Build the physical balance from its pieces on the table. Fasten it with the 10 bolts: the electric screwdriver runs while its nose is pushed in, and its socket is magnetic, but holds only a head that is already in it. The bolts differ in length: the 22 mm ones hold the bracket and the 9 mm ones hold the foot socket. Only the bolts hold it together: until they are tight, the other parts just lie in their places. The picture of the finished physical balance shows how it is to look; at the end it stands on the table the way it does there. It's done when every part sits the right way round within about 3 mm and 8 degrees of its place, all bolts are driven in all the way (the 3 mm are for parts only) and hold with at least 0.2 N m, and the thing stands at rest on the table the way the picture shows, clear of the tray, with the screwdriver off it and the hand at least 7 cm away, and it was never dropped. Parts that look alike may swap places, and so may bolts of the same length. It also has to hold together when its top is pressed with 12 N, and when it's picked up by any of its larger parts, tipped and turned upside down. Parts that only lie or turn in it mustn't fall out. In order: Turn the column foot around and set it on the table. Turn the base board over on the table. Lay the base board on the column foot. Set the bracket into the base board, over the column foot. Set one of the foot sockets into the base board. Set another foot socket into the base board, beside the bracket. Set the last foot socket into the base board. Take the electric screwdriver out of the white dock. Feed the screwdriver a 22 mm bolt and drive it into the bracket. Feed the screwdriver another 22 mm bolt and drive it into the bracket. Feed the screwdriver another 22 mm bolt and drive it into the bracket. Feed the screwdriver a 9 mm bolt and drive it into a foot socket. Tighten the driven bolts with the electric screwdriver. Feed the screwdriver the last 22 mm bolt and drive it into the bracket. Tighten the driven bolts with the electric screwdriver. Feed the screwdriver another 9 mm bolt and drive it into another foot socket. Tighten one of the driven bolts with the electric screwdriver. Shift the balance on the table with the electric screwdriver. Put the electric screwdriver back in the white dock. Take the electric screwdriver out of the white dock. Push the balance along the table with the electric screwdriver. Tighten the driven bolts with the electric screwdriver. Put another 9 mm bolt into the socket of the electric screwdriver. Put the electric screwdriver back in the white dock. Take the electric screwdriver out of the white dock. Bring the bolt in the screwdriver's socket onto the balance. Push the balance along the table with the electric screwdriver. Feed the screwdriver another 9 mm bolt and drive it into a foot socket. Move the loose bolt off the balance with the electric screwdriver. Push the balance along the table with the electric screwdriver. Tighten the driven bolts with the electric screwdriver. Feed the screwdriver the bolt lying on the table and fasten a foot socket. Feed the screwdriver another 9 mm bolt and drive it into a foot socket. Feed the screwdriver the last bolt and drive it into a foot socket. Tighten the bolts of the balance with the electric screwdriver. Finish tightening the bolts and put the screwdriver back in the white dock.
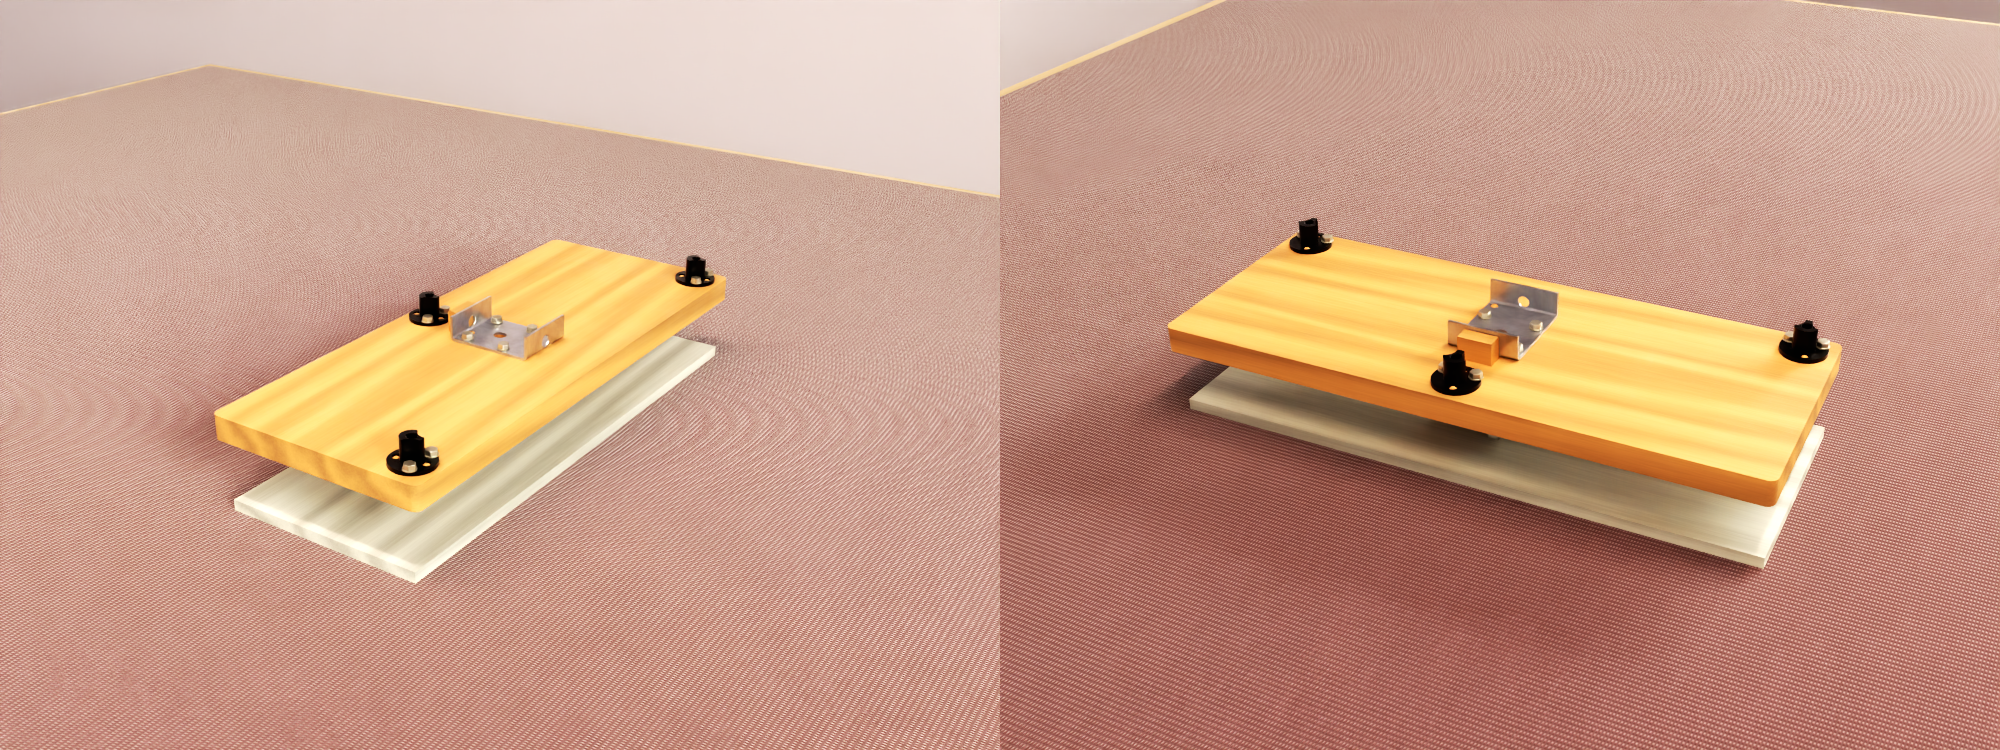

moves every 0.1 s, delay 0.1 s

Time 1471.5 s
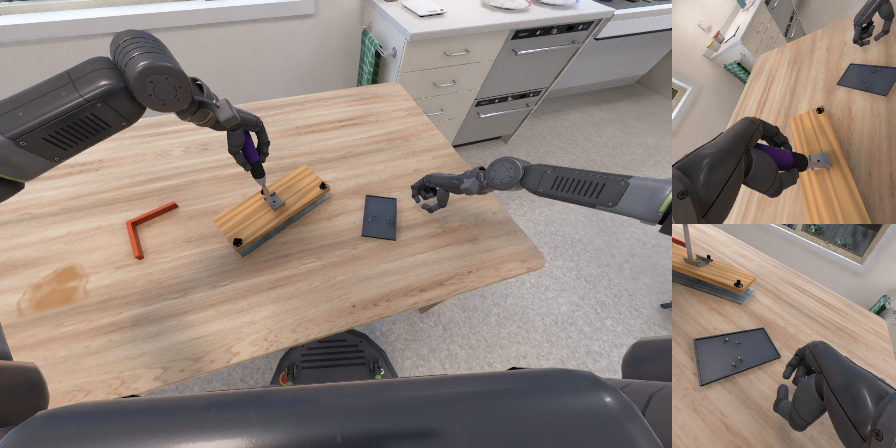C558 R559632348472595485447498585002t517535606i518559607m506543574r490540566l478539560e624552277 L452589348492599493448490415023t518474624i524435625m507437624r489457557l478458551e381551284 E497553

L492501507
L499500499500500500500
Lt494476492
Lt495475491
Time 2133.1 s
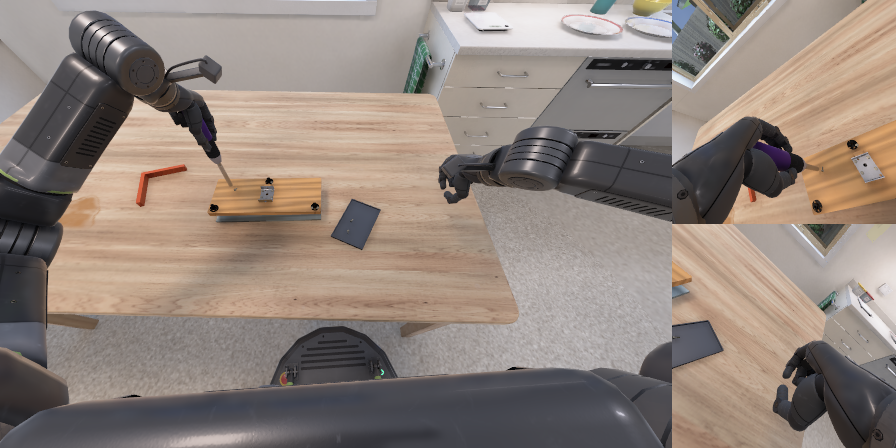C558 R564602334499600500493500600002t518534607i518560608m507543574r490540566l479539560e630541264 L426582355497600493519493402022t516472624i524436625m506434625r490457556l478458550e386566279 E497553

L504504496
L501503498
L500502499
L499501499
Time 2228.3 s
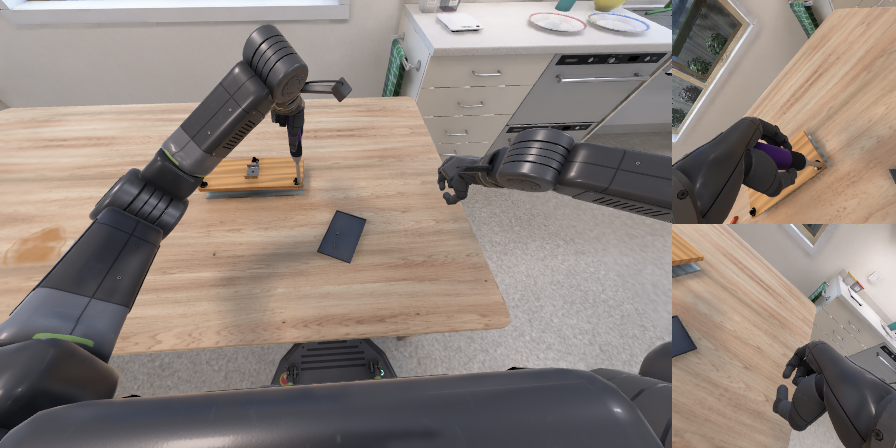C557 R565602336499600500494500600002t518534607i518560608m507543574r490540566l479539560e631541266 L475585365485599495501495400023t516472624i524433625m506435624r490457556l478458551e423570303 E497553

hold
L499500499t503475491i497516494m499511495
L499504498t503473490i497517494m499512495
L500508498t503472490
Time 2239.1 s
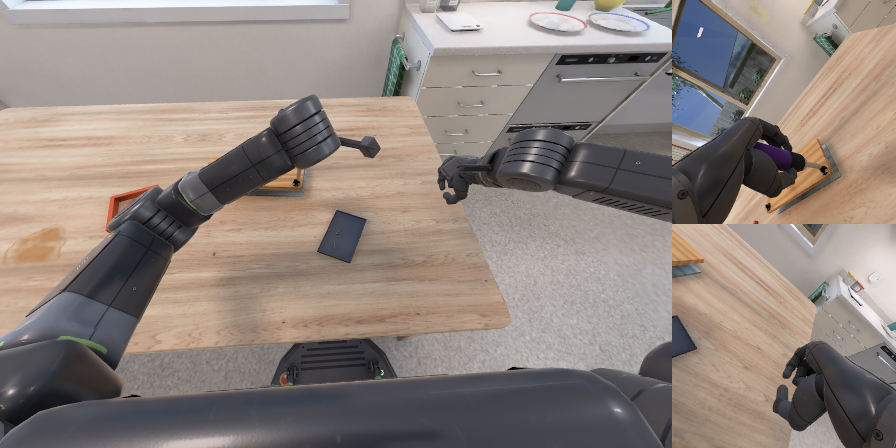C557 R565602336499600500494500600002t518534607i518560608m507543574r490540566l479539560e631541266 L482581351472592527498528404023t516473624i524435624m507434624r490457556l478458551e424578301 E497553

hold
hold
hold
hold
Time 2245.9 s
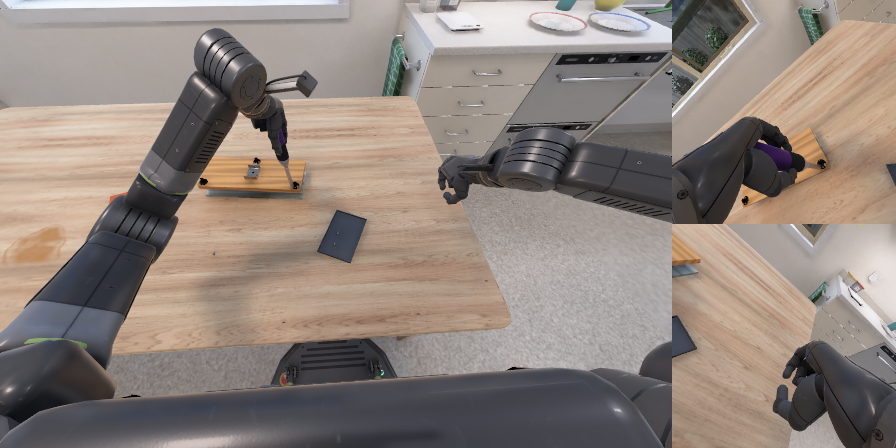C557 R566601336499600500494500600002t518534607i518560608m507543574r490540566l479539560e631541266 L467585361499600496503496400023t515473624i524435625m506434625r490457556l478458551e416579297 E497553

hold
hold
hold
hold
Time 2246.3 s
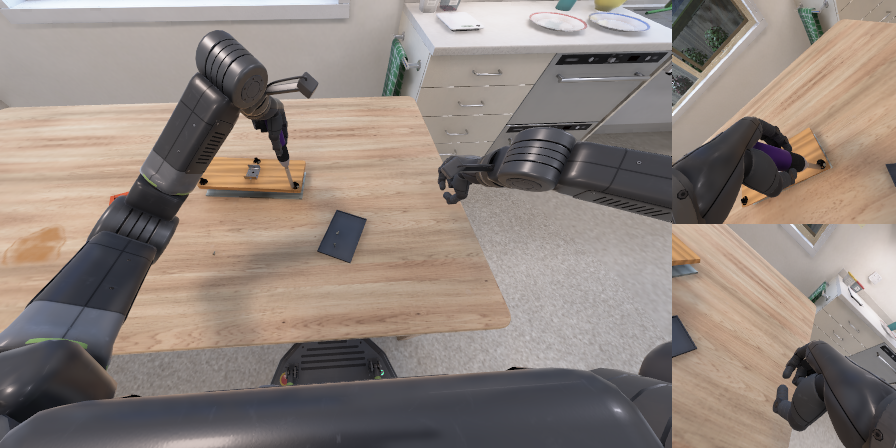C557 R566601336499600500494500600002t518534607i518560608m507543574r490540566l479539560e631541266 L467585361499600495503496400023t515473624i524435625m506434625r490457556l478458551e416579297 E497553

L499500499t502473490i498512496m500512494
L499504499t502471489i498513496m500514494
L500508499t502470488i498514495
L500510498
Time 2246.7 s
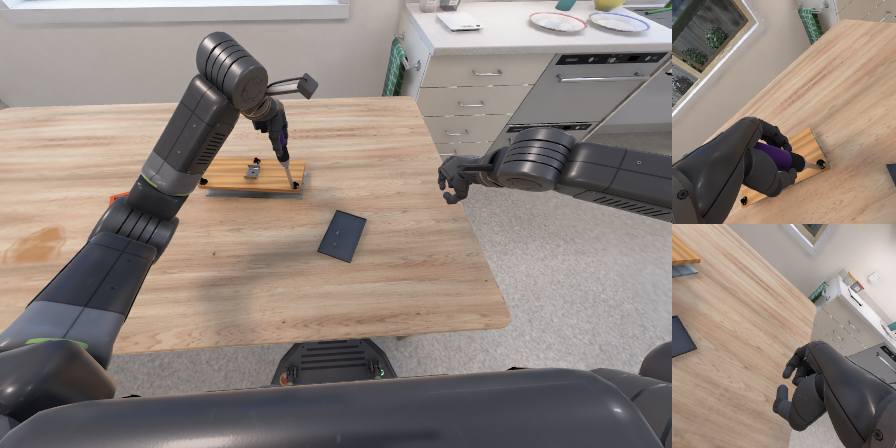C557 R566601336499600500494500600002t518534607i518560608m507543574r490540566l479539560e631541266 L467586361499600496503496400022t515473624i523435625m506435624r490457556l478458551e416580297 E497553

L499510498
L499510498t498470488
L500509499
Lt497470488
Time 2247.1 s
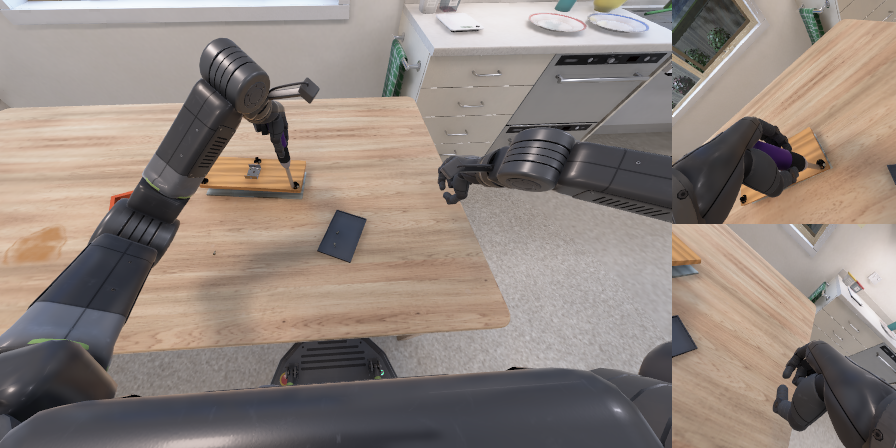C558 R564606335499600500493500600002t518534607i518560608m507543574r490540566l479539560e629546265 L465591359499600497504497400022t518472624i523435625m506435624r490457556l478458551e415585295 E497553

hold
hold
L499507499t499472490i498512497m500512495
L499504499t499474491m500511495
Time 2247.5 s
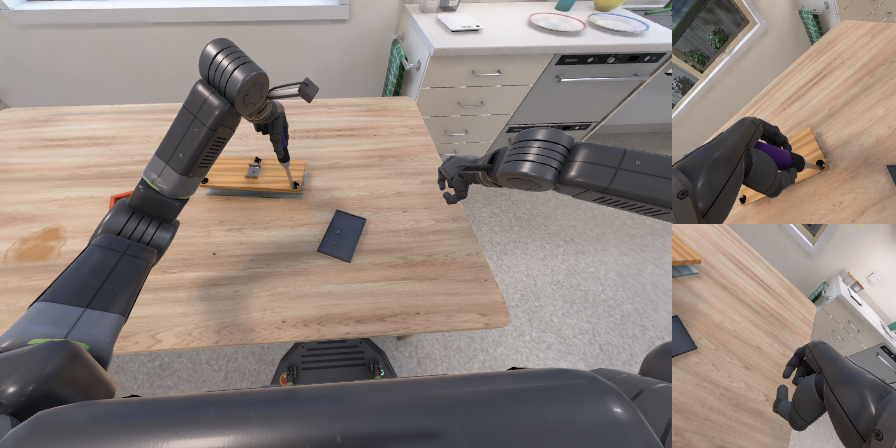C558 R564606335499600500493500600002t518534607i518560608m507543574r490540566l479539560e629546265 L465591359499600497504497400022t516472624i523435625m506435624r490457556l478458551e415585295 E497553

L499501499t499475491i498511497
L498499499t499476492
L498498498m500511496
Lt499477492i499511497
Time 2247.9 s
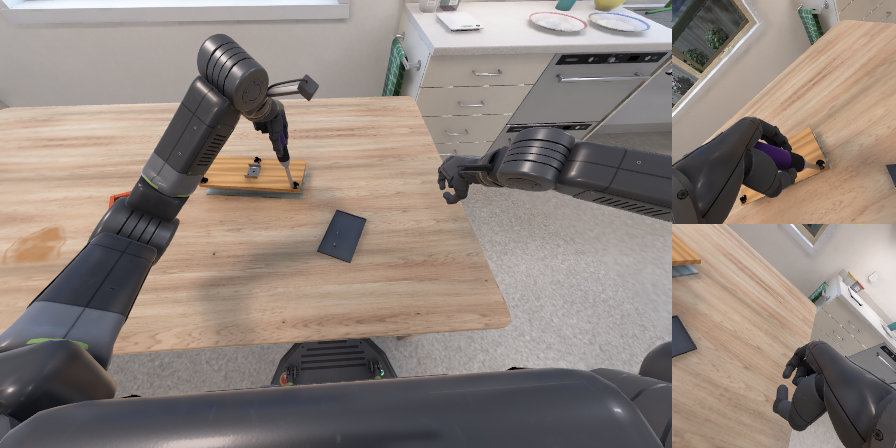C557 R565601337499600500494500600002t518534607i518560608m507543574r490540566l479539560e631541266 L467586361499600496503496400023t515472624i523434625m506434624r490457556l478458551e416580297 E497553

Li499510497m500510496
hold
hold
L499501499t499478493
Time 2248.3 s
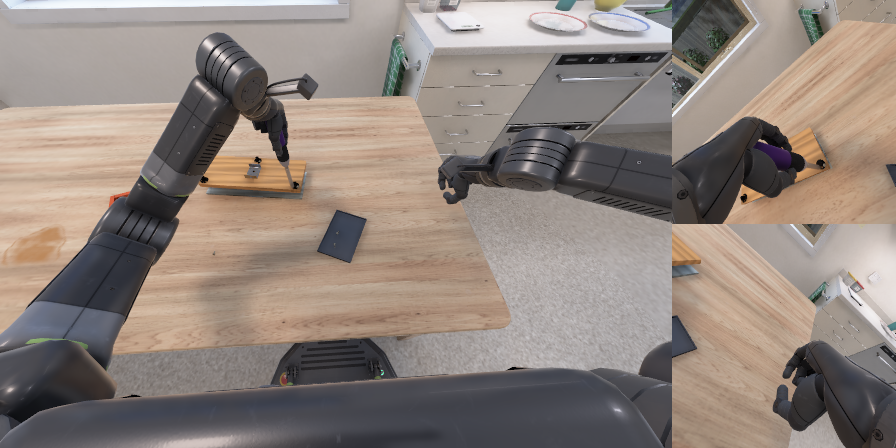C557 R565601336499600500494500600002t518534607i518560608m507543574r490540566l479539560e631541266 L467585361499600496503496400023t515472623i523435625m507434624r490457556l478458551e416580297 E497553

hold
hold
hold
hold
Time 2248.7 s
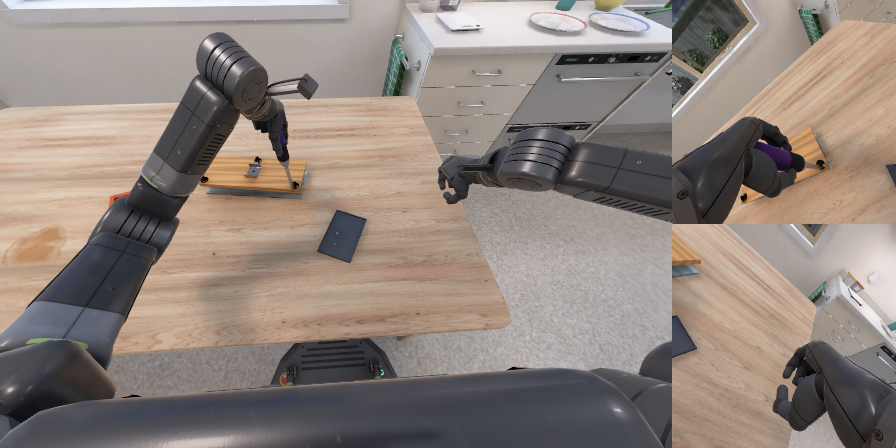C557 R566601336499600500494500600002t518534607i518560608m507543574r490540566l479539560e631541266 L467585361499600496503496400023t514472624i523435625m507434624r490457556l478458551e416580297 E497553

hold
Lt500478493
hold
hold
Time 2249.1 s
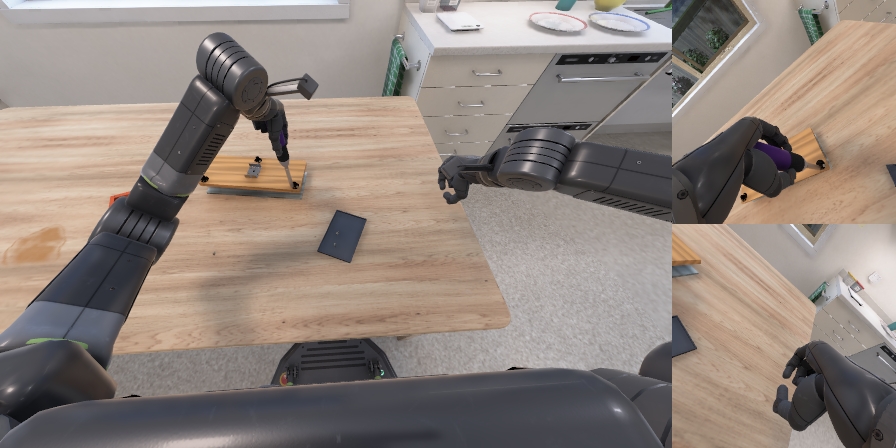C557 R566601336499600500494500600002t518534607i518560608m507543574r490540566l479539560e631541266 L467585361499600496503496400023t514472624i523435625m507434624r490457556l478458551e416580297 E497553

Lt501478492
hold
L498501498t501478493
L495501498499500497500
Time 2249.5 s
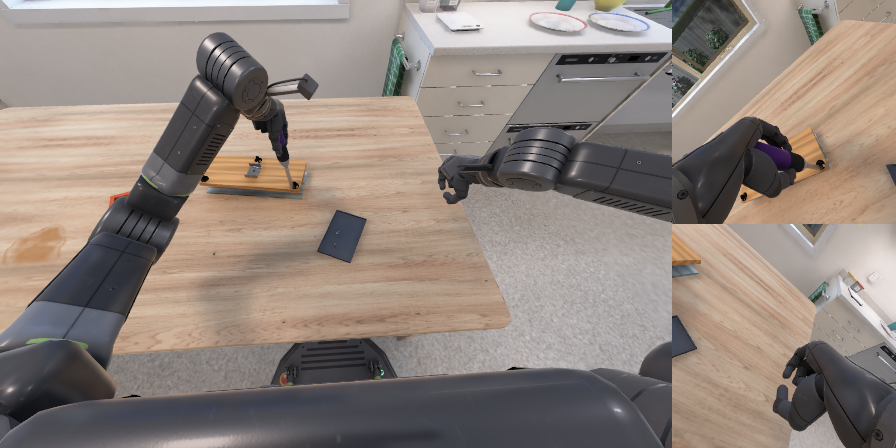C557 R566601336499600500494500600002t518534607i518560608m507543574r490540566l479539560e631541266 L467585361499600496503496400023t514472623i523435625m507434624r490457556l478458551e416580297 E497553

L491501499499500494500
L487501499499500492500t502478493
L485501499499500490500
L484502499499500489500
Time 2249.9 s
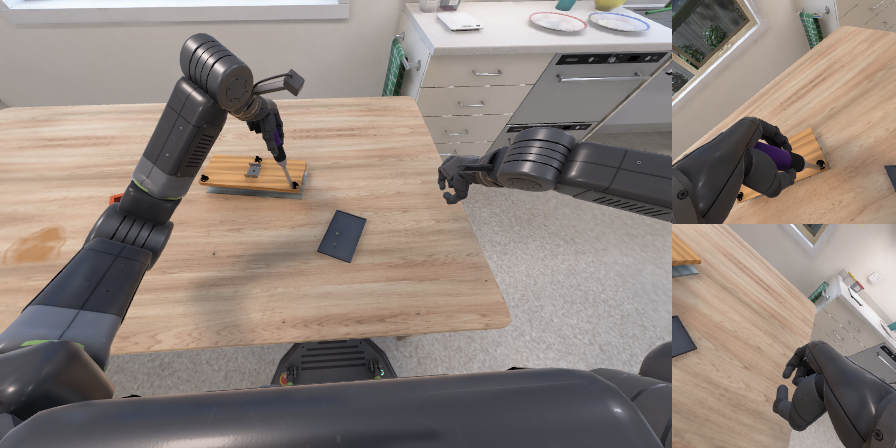C557 R565601336499600500494500600002t518534607i518560608m507543574r490540566l479539560e631541266 L463586361509600496503495400023t514472624i523435625m507434624r490457556l478458551e413582294 E497553

L484502499499501489500
L484503499498501489500
L484504500498500489500
L484504500499500489500
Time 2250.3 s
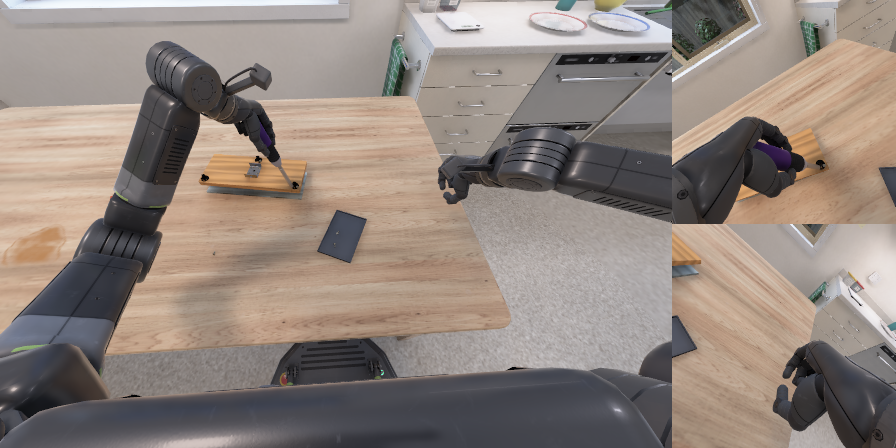C557 R566601336499600500494500600002t518534607i518560608m507543574r490540566l479539560e631541266 L459586361522597494501494400023t514472624i523434625m507434624r490457556l478458551e409585291 E497553

L484505500499500489500e487508487
L485505500499500489500
L487504500498500490500t502478493
L491500500499500493500
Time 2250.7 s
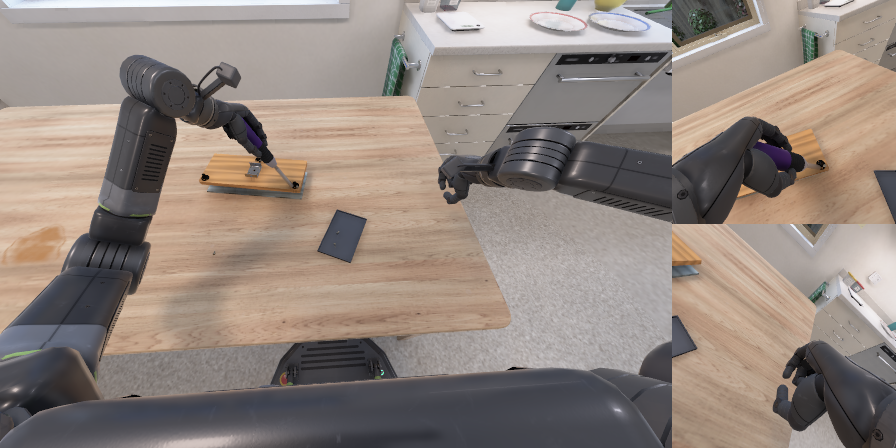C557 R566601336499600500494500600002t518534607i518560608m507543574r490540566l479539560e631541266 L453588361536593493500493400023t515472624i524435625m507434624r490457556l478458551e404588286 E497553

L494494499
L497487498
L498482498
L498482499t503478493
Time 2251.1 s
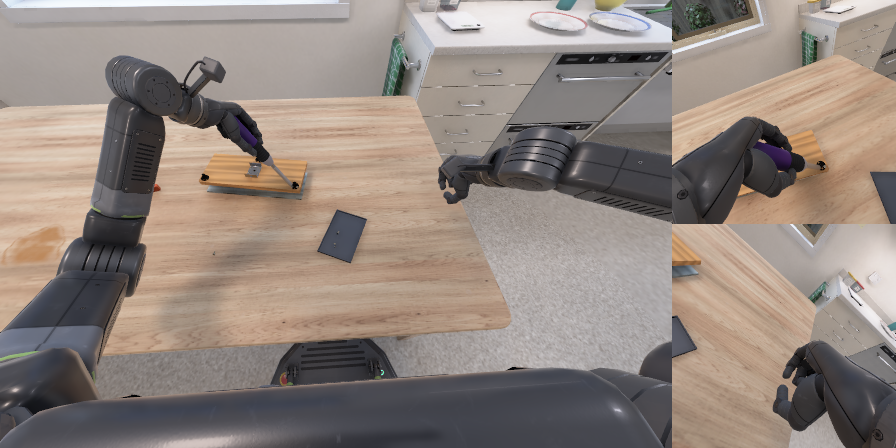C557 R566601336499600500494500600002t518534607i518560608m507543574r490540566l479539560e631541265 L451586361540592493500492400023t515472624i523435625m507434624r490457556l478458551e403588284 E497553

L498485499
L499490499
hold
hold
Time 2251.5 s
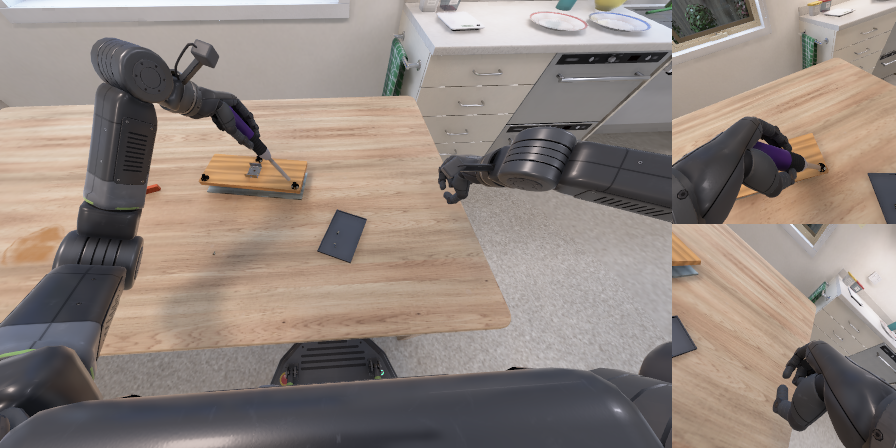C557 R566601336499600500494500600002t518534607i518560608m507543574r490540566l479539560e631541265 L451581361540592493500492400023t515472624i524435625m507434624r490457556l478458551e403586287 E497553

hold
hold
hold
L499498500500500501500
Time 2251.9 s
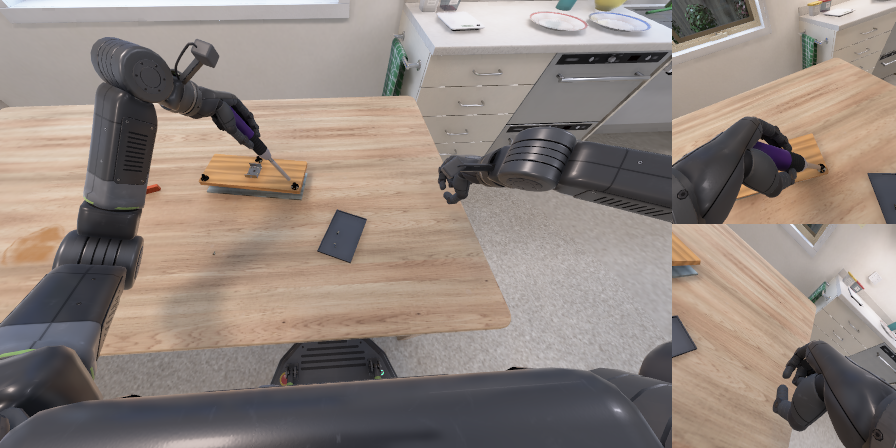C557 R566601336499600500494500600002t518534607i518560608m507543574r490540566l479539560e631541265 L451581361540592493500492400023t515472624i524435625m507434624r490457556l478458551e403585287 E497553

L497497503500499503500
L496495508500498506500
L494494514500496511500
L493494519500494515500
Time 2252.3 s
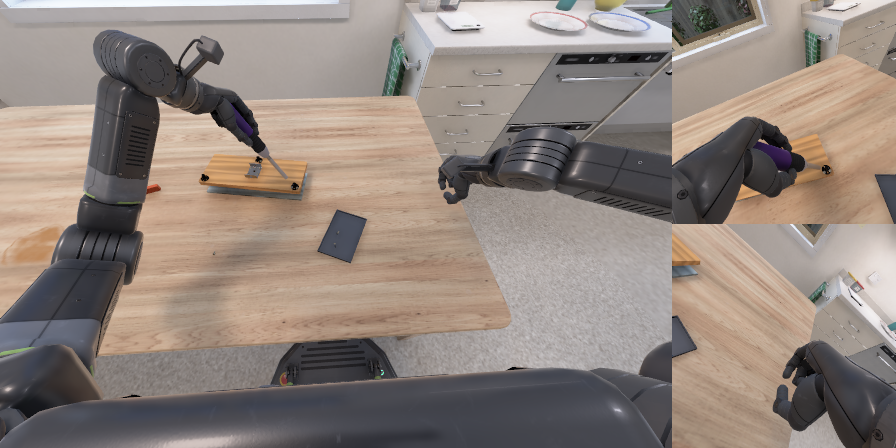C557 R566601336499600500494500600002t518534607i518560608m507543574r490540566l479539560e631541266 L450581364534594493502492400023t515472624i524435625m507434624r490457556l478458551e404584288 E497553

L492494524501492518500
L491494527501492520500
L491496529501492520500
L491498527501492518500
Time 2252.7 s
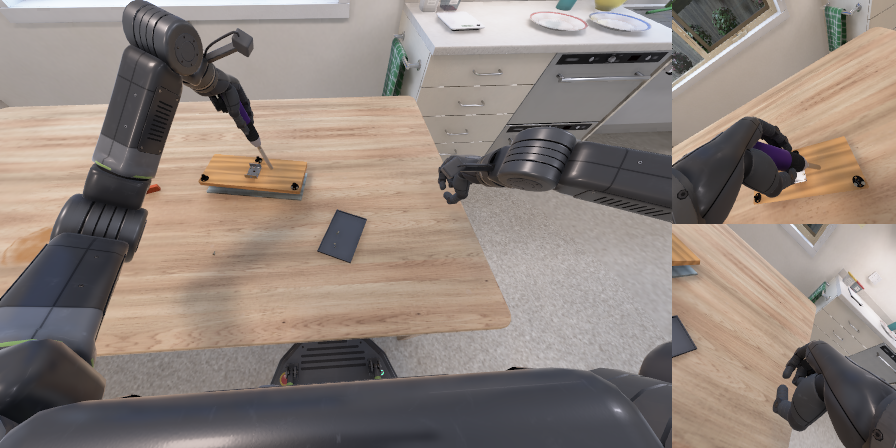C557 R566601336499600500494500600002t518534607i518560608m507543574r490540566l479539560e631541265 L446579374510599496514494401023t515472624i524435625m507434624r490457556l478458551e408575295 E497553

L493501521501494515500m499510496
L495503514501496511500
L497504507500498506500t503477492
L498502502
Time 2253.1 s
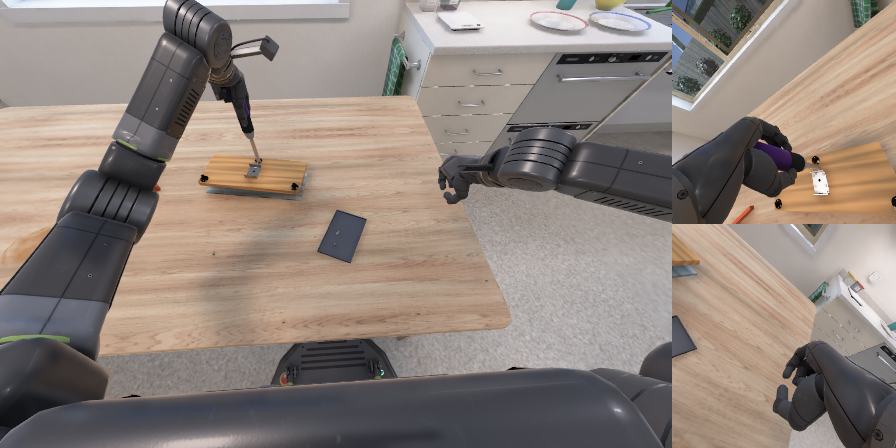C557 R566601336499600500494500600002t518534607i518560608m507543574r490540566l479539560e631541265 L443581382491600496523498403023t515472624i524434625m506434624r490457556l478458551e415568301 E497553

hold
L499499498501500500500
hold
hold
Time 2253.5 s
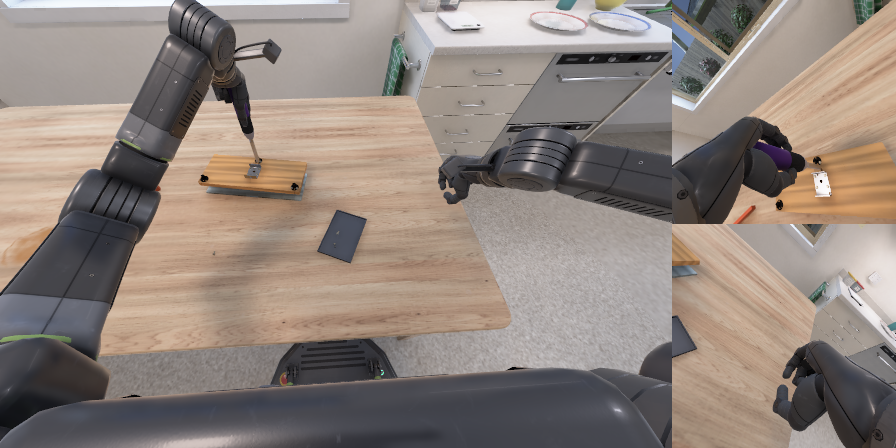C557 R566601336499600500494500600002t518534607i518560608m507543574r490540566l479539560e631541265 L443581382491599496523499403023t515472624i524434625m506434624r490457556l478458551e415568301 E497553

hold
hold
hold
hold
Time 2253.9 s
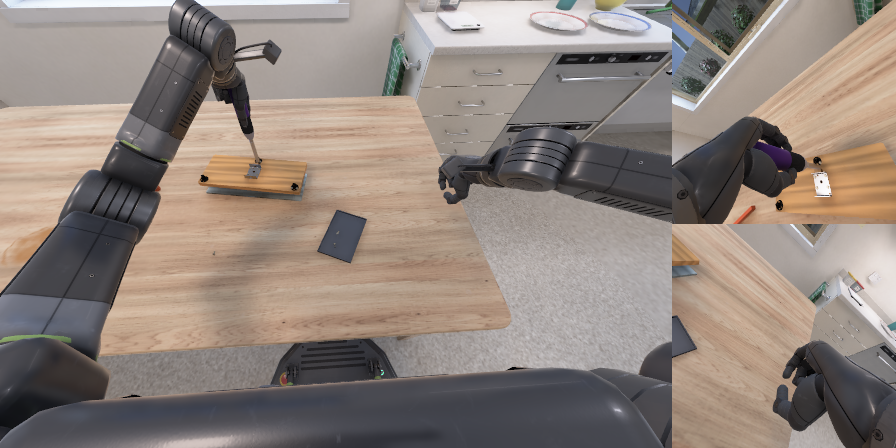C557 R566601336499600500494500600002t518534607i518560608m507543574r490540566l479539560e631541265 L443581382491599496523499403023t515472624i524434625m506434624r490457556l478458551e414568300 E497553

hold
hold
hold
hold
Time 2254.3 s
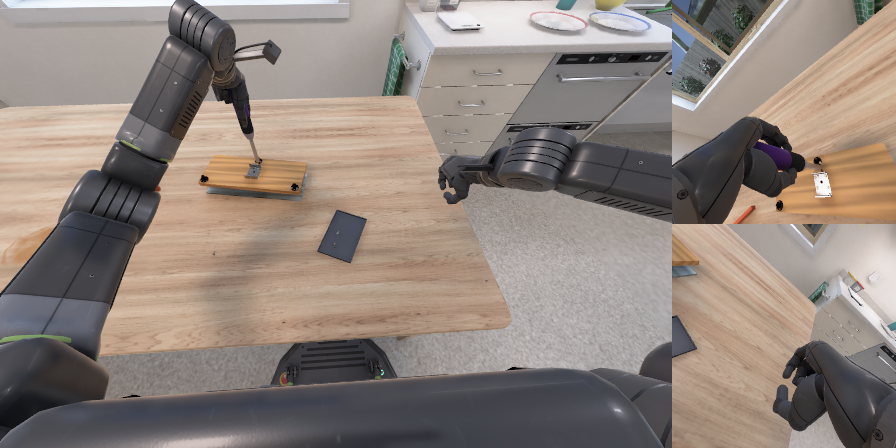C557 R566601336499600500494500600002t518534607i518560608m507543574r490540566l479539560e631541265 L443581382491599496523499403023t515472624i524434625m506434624r490457556l478458551e414568300 E497553

hold
hold
hold
hold
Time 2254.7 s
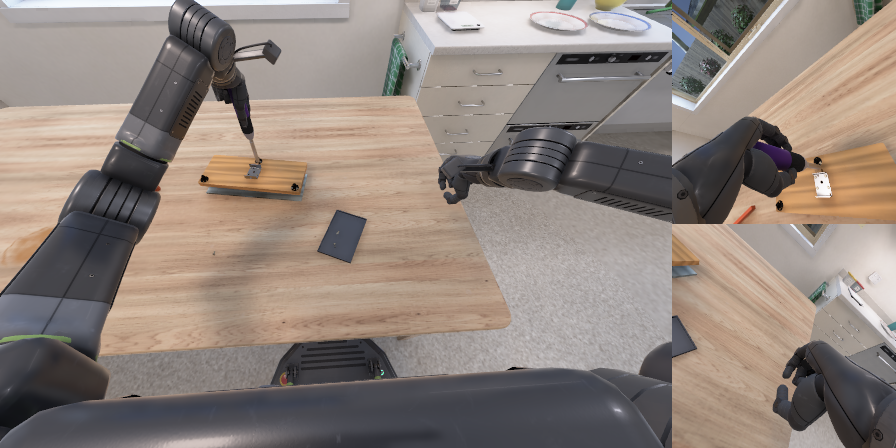C557 R566601336499600500494500600002t518534607i518560608m507543574r490540566l479539560e631541265 L443581382491599496523499403023t515472624i524434625m506434624r490457556l478458551e414568300 E497553

hold
hold
hold
hold
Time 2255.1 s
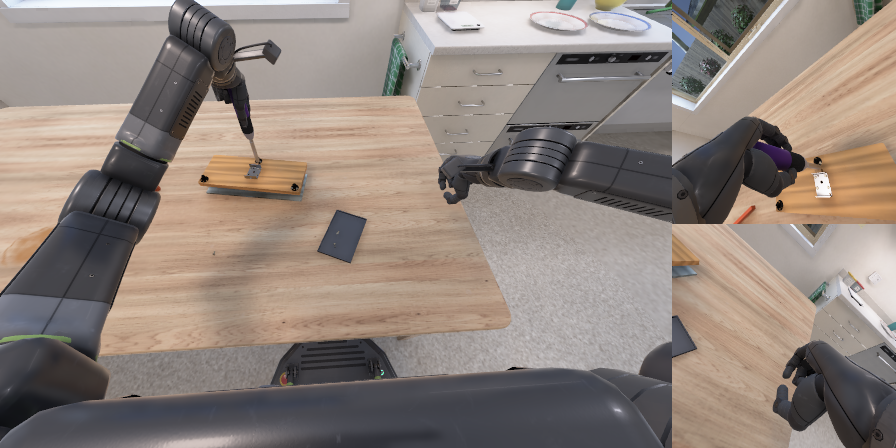C557 R566601336499600500494500600002t518534607i518560608m507543574r490540566l479539560e631541265 L443581382491599496523499403023t515472624i524434625m506434624r490457556l478458551e414568300 E497553

hold
hold
hold
hold
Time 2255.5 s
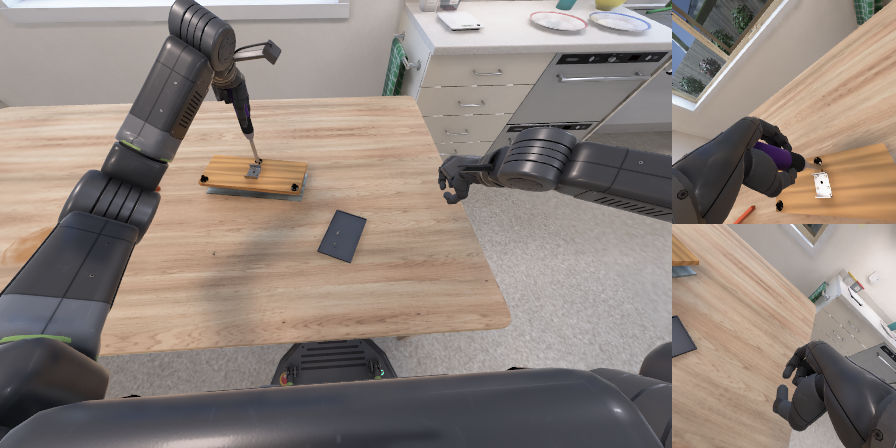C557 R566601336499600500494500600002t518534607i518560608m507543574r490540566l479539560e631541265 L443581382491599496523499403023t515472624i524434625m506434624r490457556l478458551e414568300 E497553

hold
hold
hold
hold
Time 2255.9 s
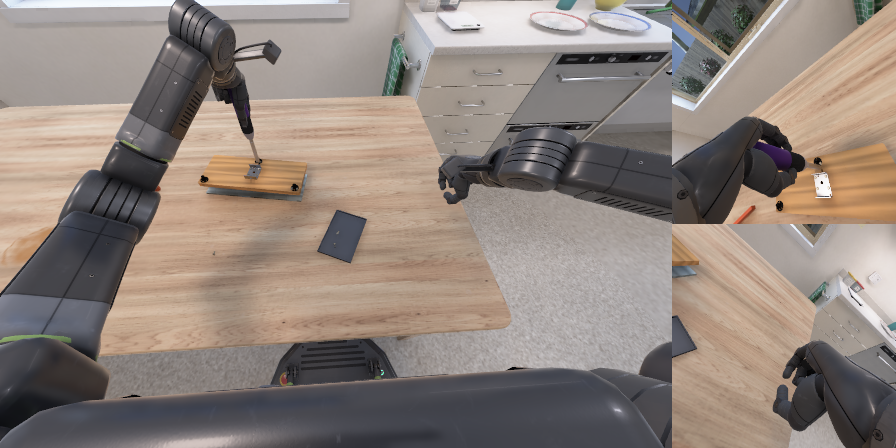C557 R566601336499600500494500600002t518534607i518560608m507543574r490540566l479539560e631541265 L443581382491599496523499403023t515472624i524434625m506434624r490457556l478458551e414568300 E497553

Lt502478493
hold
hold
hold
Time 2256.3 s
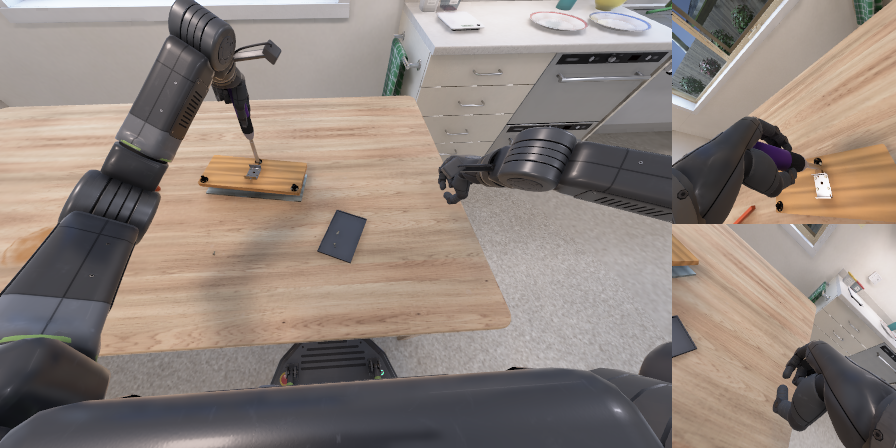C557 R566601336499600500494500600002t518534607i518560608m507543574r490540566l479539560e631541265 L443581382491599496523499403023t515472624i524434625m506434624r490457556l478458551e414568300 E497553

hold
hold
L500498500
L501498502
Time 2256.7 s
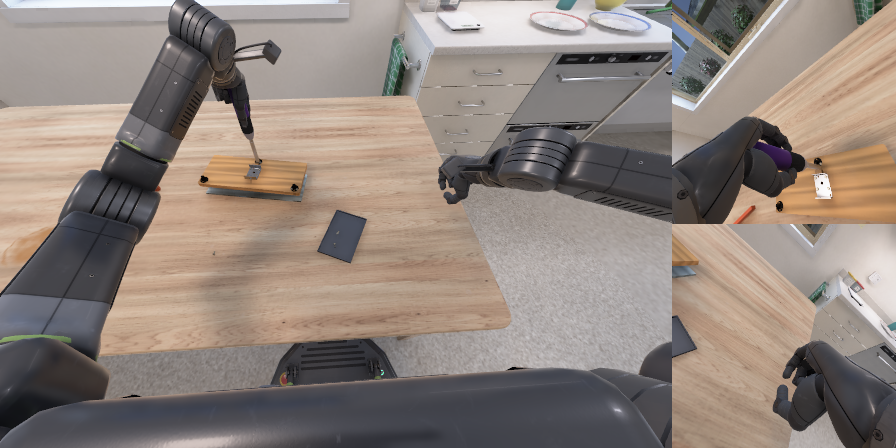C557 R566601336499600500494500600002t518534607i518560608m507543574r490540566l479539560e631541265 L443581382491599496523499403023t515472624i524434625m506434624r490457556l478458551e414568300 E497553

L502499504
L501502504
L501504503
L499504501
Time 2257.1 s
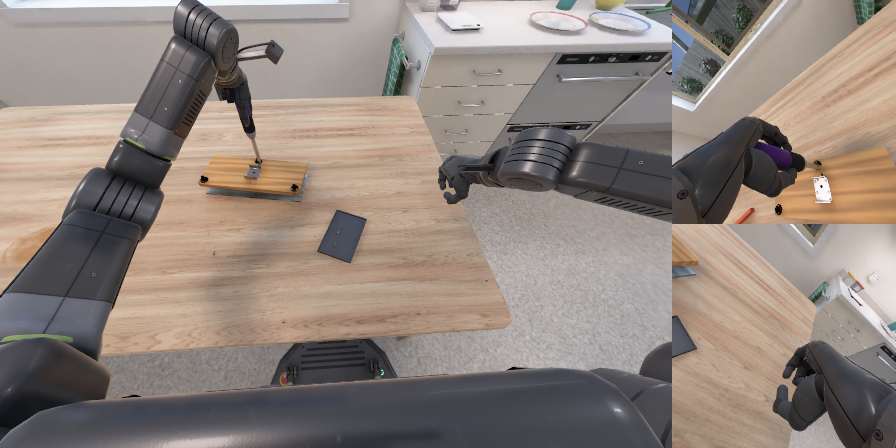C557 R566601336499600500494500600002t518534607i518560608m507543574r490540566l479539560e631541265 L443582384491599496523498403023t515472624i524434625m506434624r490457556l478458551e416568301 E497553

L498503500
L498502499
L498502499
hold
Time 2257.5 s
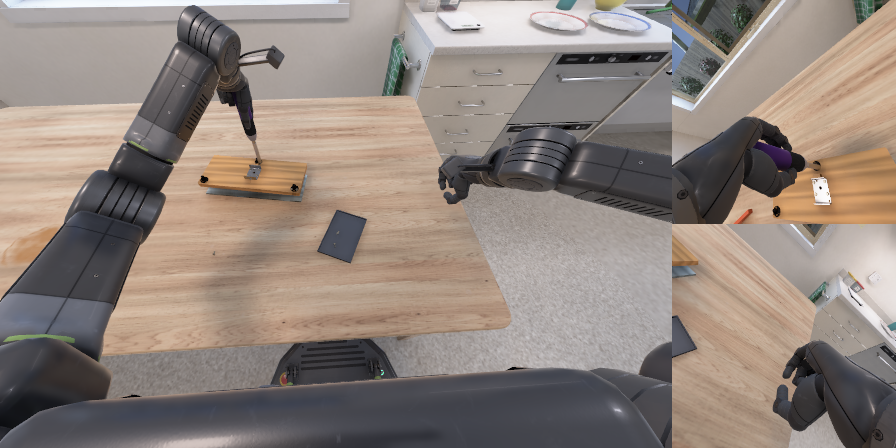C557 R566601336499600500494500600002t518534607i518560608m507543574r490540566l479539560e631541265 L443585385491599496523498403023t515472624i524434625m506434624r490457556l478458551e416569301 E497553

L499500499
hold
hold
Lm500509497
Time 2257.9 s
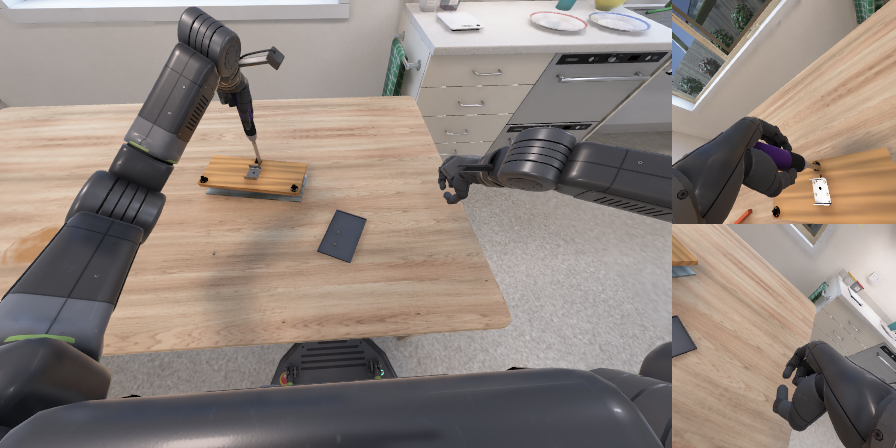C557 R566601336499600500494500600002t518534607i518560608m507543574r490540566l479539560e631541266 L443585385491599496523499403023t515473624i523435625m506434624r490457556l478458551e416569301 E497553

Lt502477492
Lt502475491i498511496m500510496
L499504499t503470489i498514496m499513495
L499508498t503470488i498514495
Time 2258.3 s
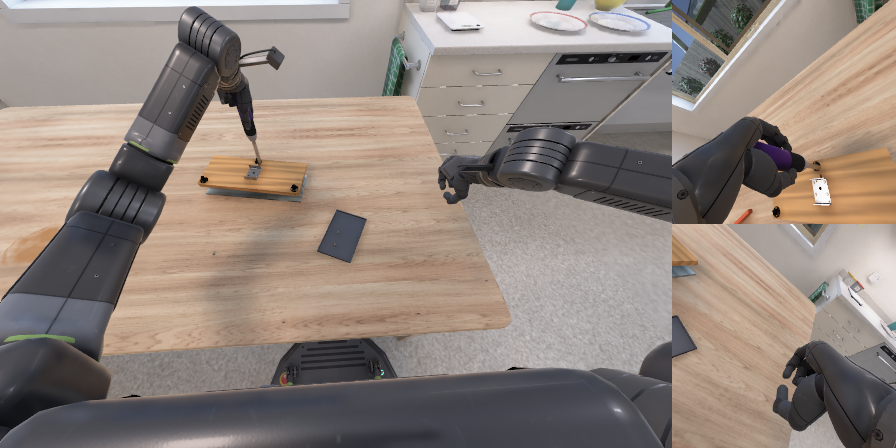C557 R566601336499600500494500600002t518534607i518560608m507543574r490540566l479539560e631541266 L443585385491599496523499403022t515472624i523435625m506434624r490457556l478458551e416569301 E497553

L499510498
L498510498t504469488
L499509499t502470488
L500508499t497470488m501511495
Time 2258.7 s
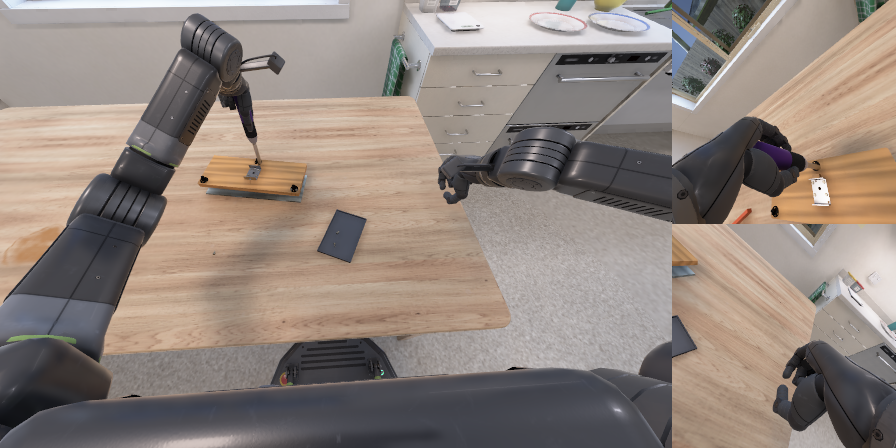C557 R566601336499600500494500600002t518534607i518560608m507543574r490540566l479539560e631541266 L443586385490599497524499403021t522471623i523435625m505436624r490457556l478458551e416570301 E497553

Lt490473489m501512495
Lt483483493i499514496m501517493
Lt481488495i499514496m500517493
Lt481486494
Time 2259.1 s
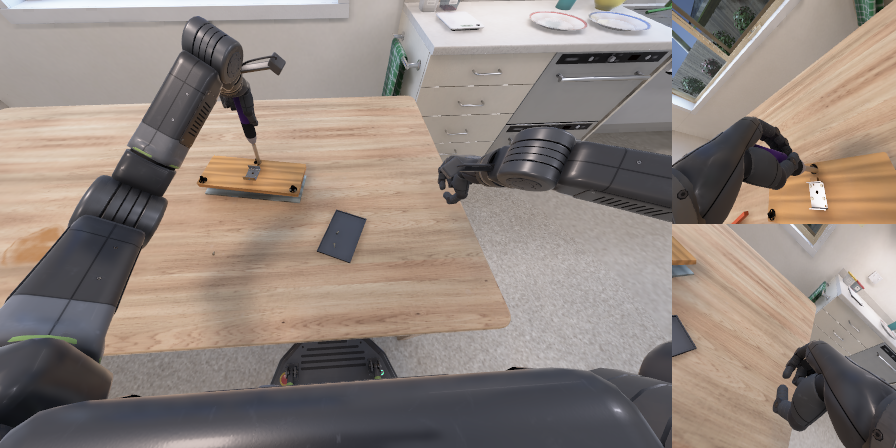C557 R565601336499600500494500600002t518534607i518560608m507543574r490540566l479539560e630541266 L443587385492600498523500403003t530457619i523441623m507437624r489458556l478458551e415571300 E497553

L497508496t480485493i498511496
L497509496t479485493
L496510497t479485493m499517492
L496511497t479485493
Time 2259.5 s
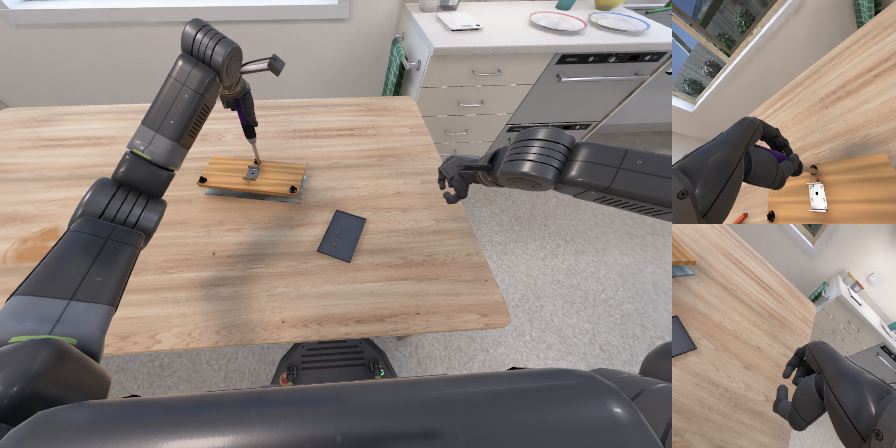C557 R565601336499600500494500600002t518534607i518560608m507543574r490540566l479539560e630541266 L444587385492600500523501403003t529458620i523442624m506437624r489457556l478458551e415572300 E497553

hold
Lm500517492
L496512497496499502500m500518491
Li499510496
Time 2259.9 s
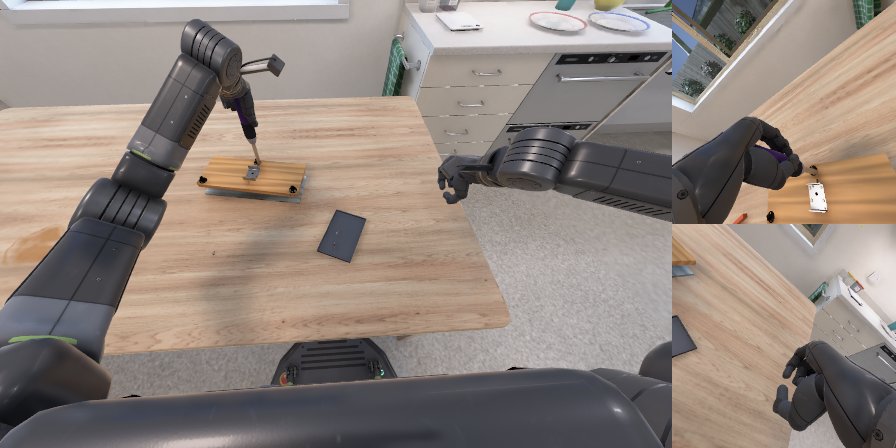C558 R563606335499600500493500600002t518534607i518560608m507543574r490540566l479539560e629545265 L441592383492600500523502403003t529458620i523442624m506438624r489457556l478458551e413577298 E497553

L496512496t491483492m499514494
hold
hold
hold
